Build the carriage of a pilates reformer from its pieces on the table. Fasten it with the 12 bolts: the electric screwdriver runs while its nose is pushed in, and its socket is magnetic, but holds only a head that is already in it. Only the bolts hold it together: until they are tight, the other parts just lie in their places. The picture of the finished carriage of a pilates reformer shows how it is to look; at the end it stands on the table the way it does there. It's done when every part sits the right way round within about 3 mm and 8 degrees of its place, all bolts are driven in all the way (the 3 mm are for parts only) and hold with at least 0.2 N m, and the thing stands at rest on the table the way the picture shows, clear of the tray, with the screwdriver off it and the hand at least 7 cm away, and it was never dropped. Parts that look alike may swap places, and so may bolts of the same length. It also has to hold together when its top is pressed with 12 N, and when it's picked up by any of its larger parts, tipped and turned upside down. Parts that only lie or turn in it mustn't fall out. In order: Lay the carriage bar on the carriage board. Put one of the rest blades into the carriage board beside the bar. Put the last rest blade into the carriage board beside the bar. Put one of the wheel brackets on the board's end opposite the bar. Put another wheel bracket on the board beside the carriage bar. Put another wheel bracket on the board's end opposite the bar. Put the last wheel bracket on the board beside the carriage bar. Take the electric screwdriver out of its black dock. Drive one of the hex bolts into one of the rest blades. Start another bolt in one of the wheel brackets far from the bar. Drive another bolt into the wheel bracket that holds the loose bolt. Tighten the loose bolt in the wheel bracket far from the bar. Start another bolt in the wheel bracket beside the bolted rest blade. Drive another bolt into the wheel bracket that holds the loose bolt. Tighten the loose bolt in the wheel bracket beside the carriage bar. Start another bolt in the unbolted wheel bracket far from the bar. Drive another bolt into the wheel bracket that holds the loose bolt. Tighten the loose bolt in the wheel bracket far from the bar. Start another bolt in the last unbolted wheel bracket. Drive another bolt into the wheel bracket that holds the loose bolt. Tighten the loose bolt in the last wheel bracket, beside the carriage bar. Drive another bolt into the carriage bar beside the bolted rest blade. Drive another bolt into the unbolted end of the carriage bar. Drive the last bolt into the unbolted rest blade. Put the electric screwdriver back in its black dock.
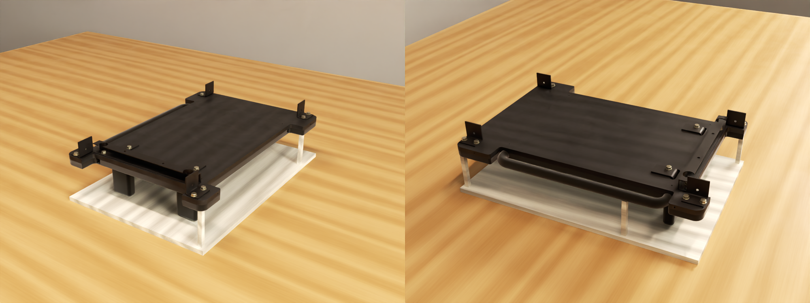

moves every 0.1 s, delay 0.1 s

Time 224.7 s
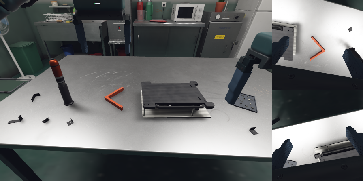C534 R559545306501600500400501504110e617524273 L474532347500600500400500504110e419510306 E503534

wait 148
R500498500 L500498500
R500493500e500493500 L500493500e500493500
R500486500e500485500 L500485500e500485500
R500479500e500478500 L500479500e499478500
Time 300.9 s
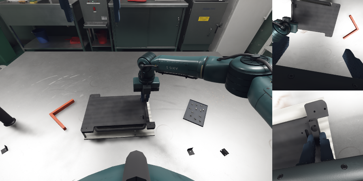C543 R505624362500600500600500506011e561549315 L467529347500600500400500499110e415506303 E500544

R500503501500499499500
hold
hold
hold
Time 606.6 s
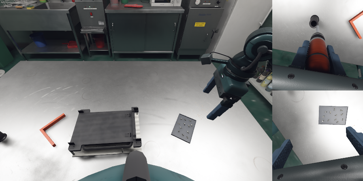C544 R555588327483598504525500597110e620551275 L331582327500600500600500501034e365540262 E500544

B500467500
B500466500
B500465500
B499466500
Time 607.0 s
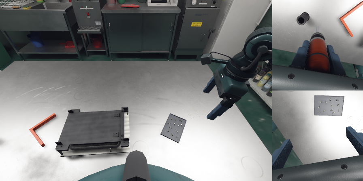C544 R555588327483598504525500597110e622551276 L330582327499600500600501501034e366540262 E500544

B499468500
B499471500
B500475500
B500480500
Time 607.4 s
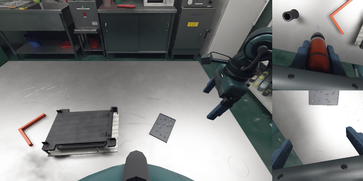C544 R555588327483598504525500597110e621551276 L330582327499600500600501501034e366540262 E500544

B500486500
B500492501
hold
hold
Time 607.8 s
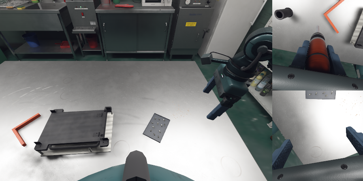C544 R555588327483598504525500597110e620551276 L330582327499600500600501501034e364540262 E500544

hold
hold
hold
hold
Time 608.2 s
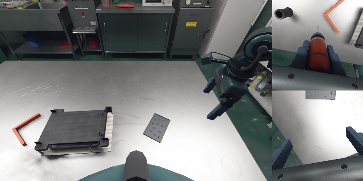C544 R555588327483598504525500597110e620551276 L330582327500600500600500501034e365540262 E500544

hold
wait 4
R500501500 L501499500
R494505503500501499500 L509499499
R487511508499502499500 L519499498
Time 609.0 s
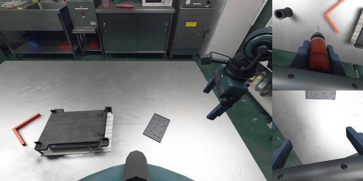C544 R554589327483599504526500597110e619551277 L332582327499600500600501501034e364540261 E500544

R477518514499504498500 L532499497
R468524517499505497500 L542499497
R463527519499506496500 L547499496
R461528519499506496500 L549500496
